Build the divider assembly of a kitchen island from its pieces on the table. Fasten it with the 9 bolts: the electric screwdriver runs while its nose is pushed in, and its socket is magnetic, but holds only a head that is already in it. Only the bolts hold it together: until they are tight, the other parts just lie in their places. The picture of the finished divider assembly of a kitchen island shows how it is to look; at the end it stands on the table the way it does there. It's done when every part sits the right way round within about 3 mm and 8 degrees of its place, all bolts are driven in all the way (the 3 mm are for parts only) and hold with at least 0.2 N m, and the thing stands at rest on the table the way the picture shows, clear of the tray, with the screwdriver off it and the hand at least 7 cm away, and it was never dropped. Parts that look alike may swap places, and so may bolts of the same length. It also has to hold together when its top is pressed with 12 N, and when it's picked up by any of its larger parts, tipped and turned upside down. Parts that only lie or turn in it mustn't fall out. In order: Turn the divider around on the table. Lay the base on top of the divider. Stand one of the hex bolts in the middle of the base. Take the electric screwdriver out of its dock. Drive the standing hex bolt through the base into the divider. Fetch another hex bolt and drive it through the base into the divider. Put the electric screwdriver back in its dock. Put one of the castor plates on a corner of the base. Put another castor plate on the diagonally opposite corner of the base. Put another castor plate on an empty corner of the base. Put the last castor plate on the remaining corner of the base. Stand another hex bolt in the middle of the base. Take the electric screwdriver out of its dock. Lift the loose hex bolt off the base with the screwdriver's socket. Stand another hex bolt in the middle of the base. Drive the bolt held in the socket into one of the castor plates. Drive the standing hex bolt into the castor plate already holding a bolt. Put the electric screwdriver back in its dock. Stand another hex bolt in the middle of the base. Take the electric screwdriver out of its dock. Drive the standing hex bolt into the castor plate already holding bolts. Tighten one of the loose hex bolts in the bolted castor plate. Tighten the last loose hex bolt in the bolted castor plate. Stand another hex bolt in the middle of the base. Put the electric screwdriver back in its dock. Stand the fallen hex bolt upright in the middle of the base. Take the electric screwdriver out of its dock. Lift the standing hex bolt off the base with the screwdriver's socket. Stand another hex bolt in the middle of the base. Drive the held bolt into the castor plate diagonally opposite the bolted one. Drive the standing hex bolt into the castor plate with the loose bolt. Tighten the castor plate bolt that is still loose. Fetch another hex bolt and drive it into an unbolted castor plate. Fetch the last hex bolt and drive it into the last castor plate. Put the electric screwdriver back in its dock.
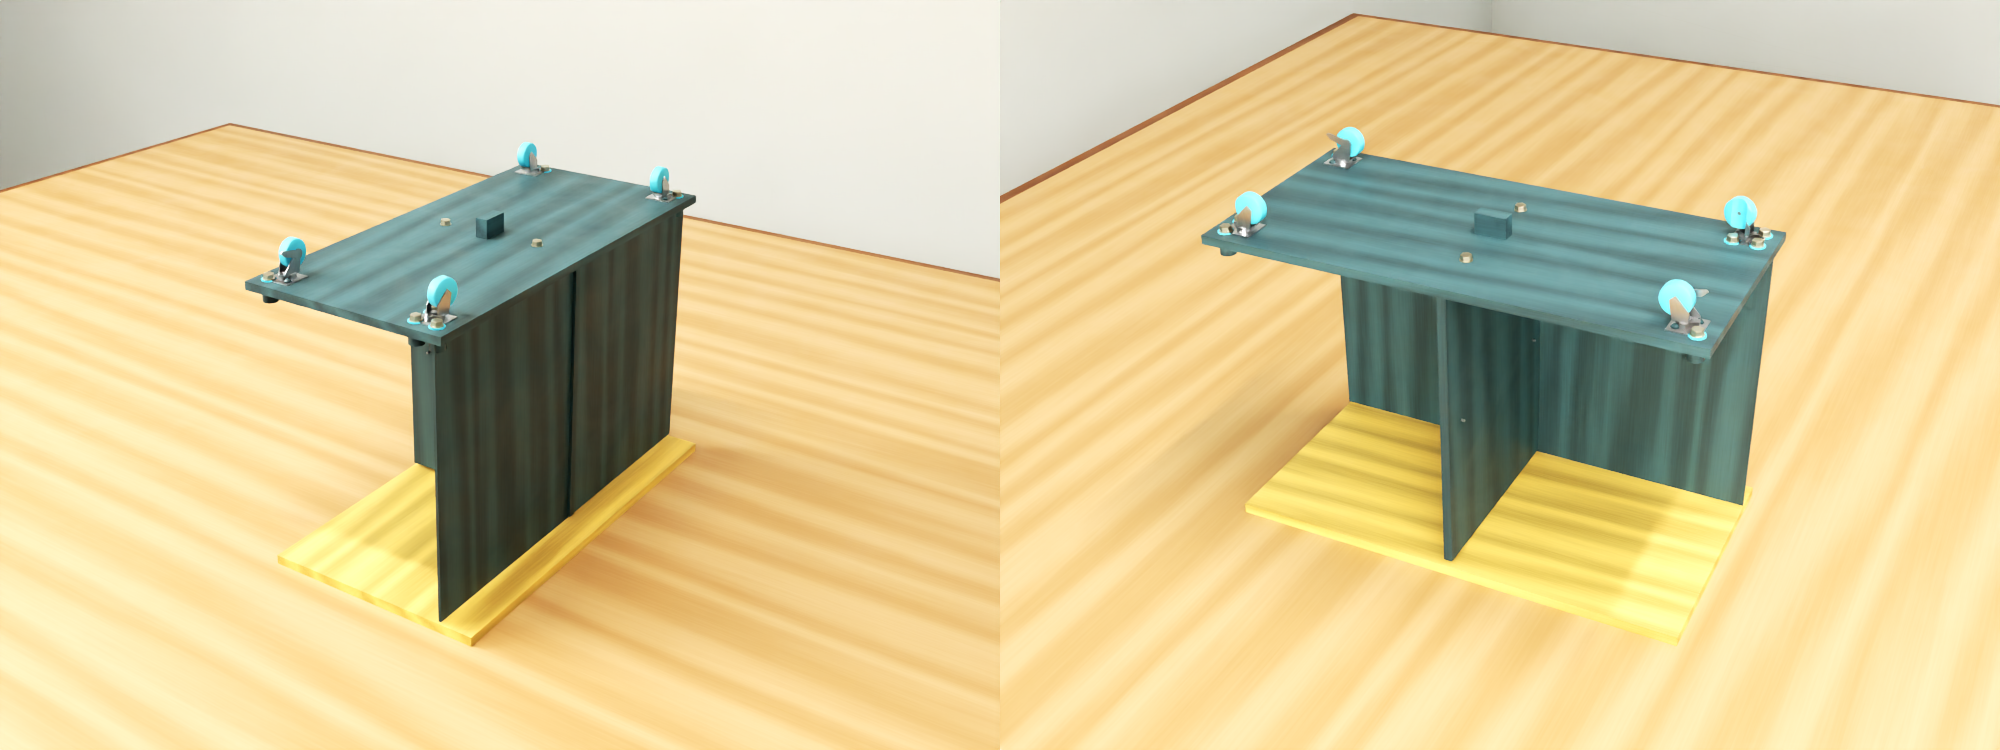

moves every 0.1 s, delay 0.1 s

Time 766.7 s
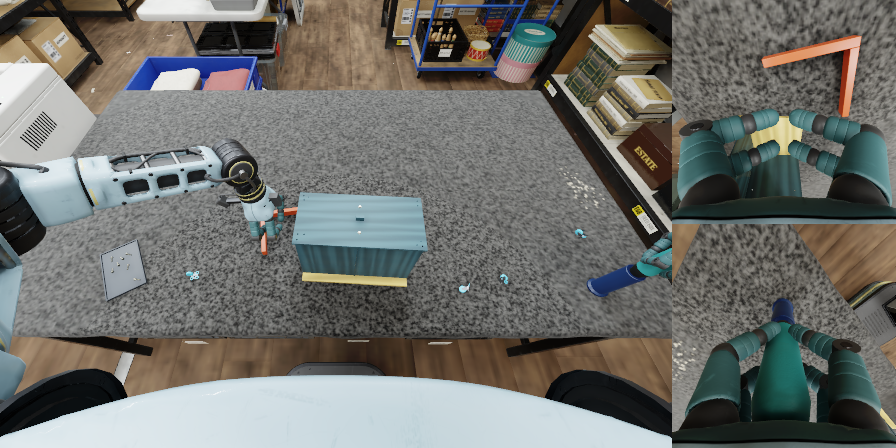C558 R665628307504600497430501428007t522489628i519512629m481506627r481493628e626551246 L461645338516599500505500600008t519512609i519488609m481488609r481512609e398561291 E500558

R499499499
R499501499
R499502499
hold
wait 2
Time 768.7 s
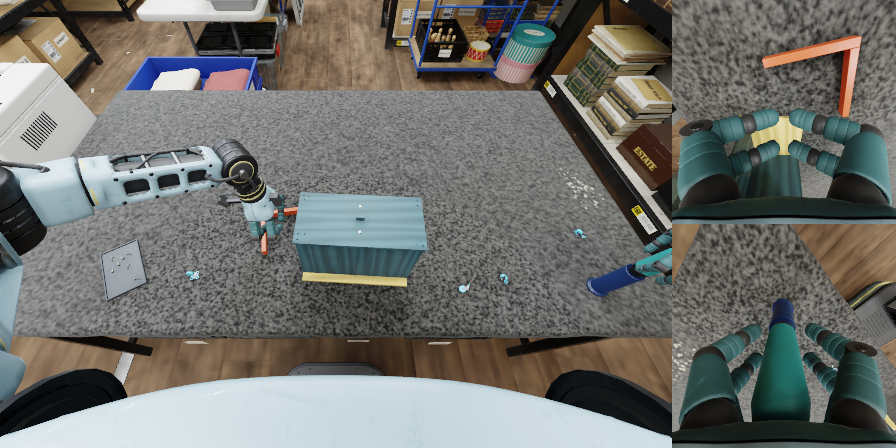C558 R666628307505600497430501428047t518468631i519531631m481531631r481467631e626551247 L461645338516599500505500600008t519512609i519488609m481488609r481512609e398561292 E500558

hold
Rt500499500
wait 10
R499493499
R500479499
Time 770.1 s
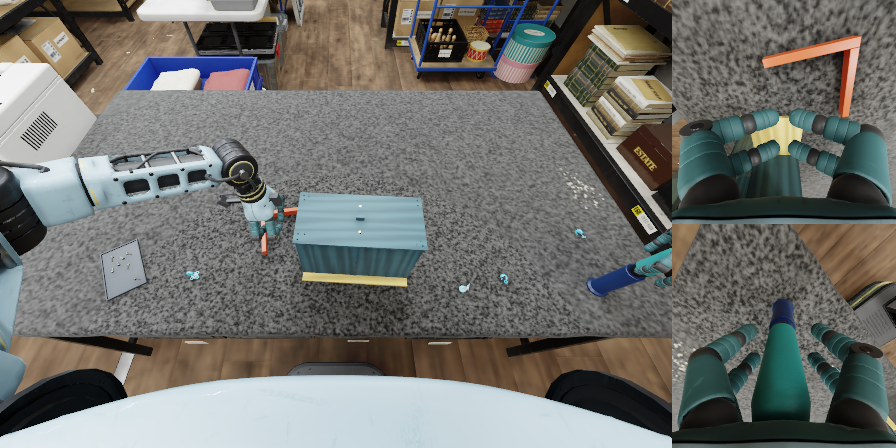C558 R666628307505600497430501428056t518464631i519536631m481536631r481464631e626551247 L461645338516599500505500600008t519512609i519488609m481488609r481512609e398561292 E500558

R500463500
R499450499
R497444499
R496441499
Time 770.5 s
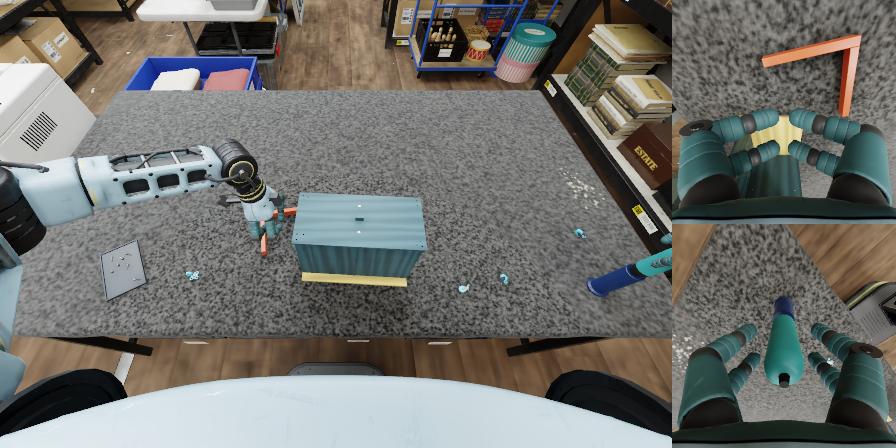C558 R665617307505600497430501428056t518464631i519536631m481536631r481464631e626550244 L461645338516599500505500600008t519512609i519488609m481488609r481512609e398561291 E500558

R491444501
R483450503
R469460507
R455471511
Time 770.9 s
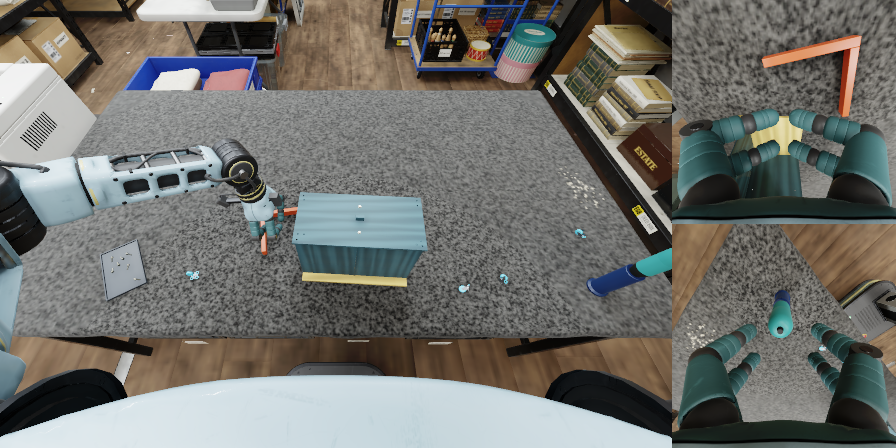C558 R663600308505600497430501428056t518464631i519536631m481536631r481464631e626548241 L461645338516599499505500600008t519512609i519488609m481488609r481512609e398561291 E500558

R443479514
R435484516
R431487517
R429489517
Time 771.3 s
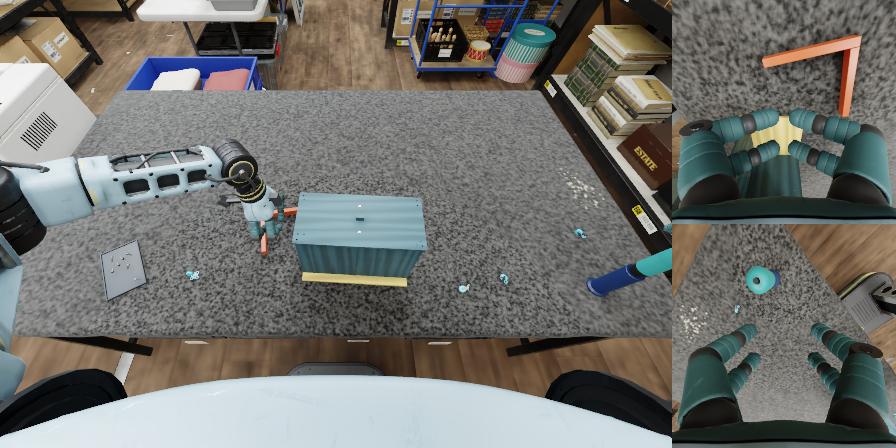C558 R646593313506600497430502428056t518464631i519536631m481536631r481464631e626547239 L461645338516599499505500600008t519512609i519488609m481488609r481512609e398561291 E500558

R429489517
R429489518
R428489518
R428490517
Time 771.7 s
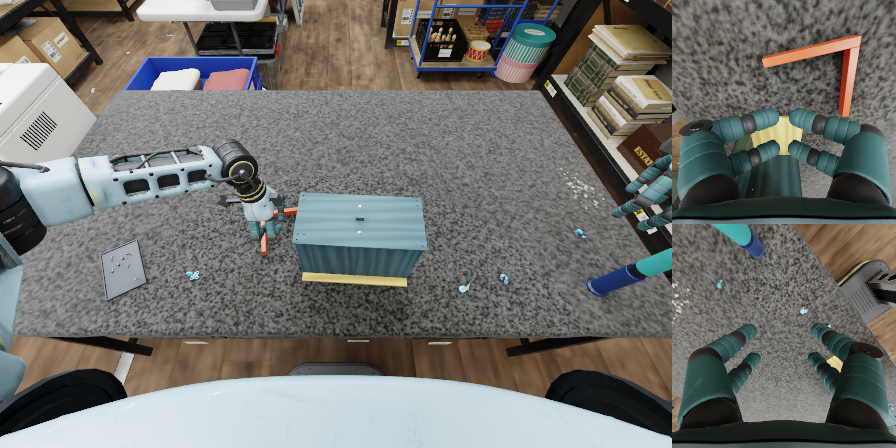C558 R624590319506600497430502428056t518464631i519536631m481536631r481464631e626547242 L461645338516599500505500600008t519512609i519488609m481488609r481512609e398561291 E500558

R427491516e495500532
R427491516
R428491517e490497541
R428491518 Le500502500
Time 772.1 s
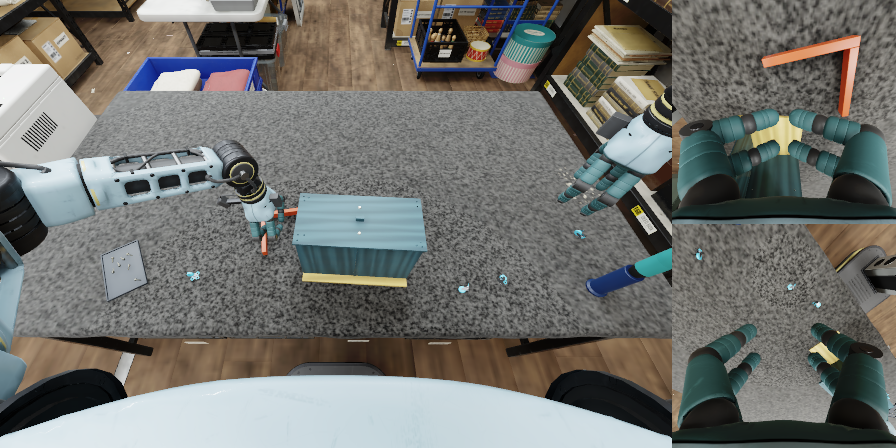C558 R602588324505600497430502428056t518464631i519536631m481536631r481464631e625548251 L461646338516599500505500600008t519512609i519488609m481488609r481512609e398561291 E500558

R430490519e484496547
R433490518 Le499504500
R443490515e481491540
R455492511 Le499504500
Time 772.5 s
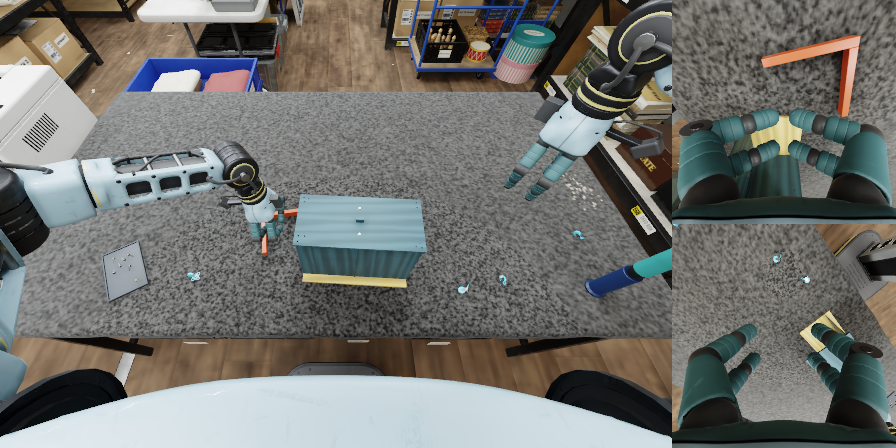C558 R580586331505600497430501428056t518464631i519536631m481536631r481464631e621548265 L461646338516599500505500600008t519512609i519488609m481488609r481512609e399561291 E500558

R470493507e488492521
R484496503 Le500504500
Re497495505
hold
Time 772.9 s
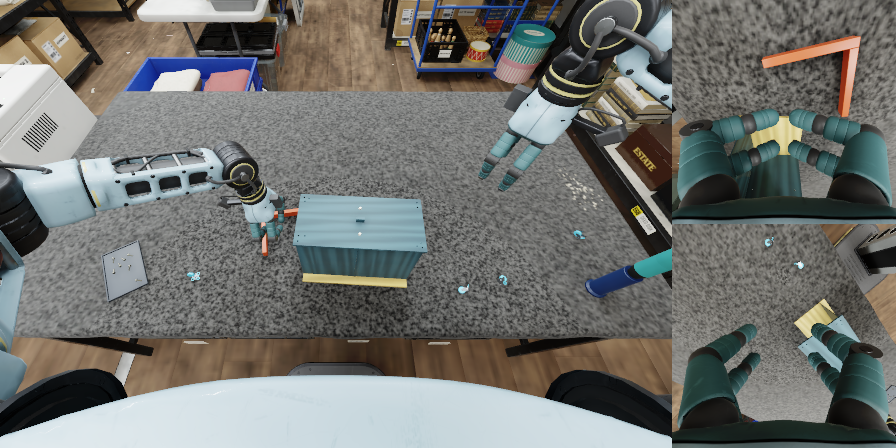C558 R571584333505600497430501428056t518464631i519536631m481536631r481464631e617547274 L461646338516599500505500600008t519512609i519488609m481488609r481512609e399561291 E500558

hold
hold
hold
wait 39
L495498497
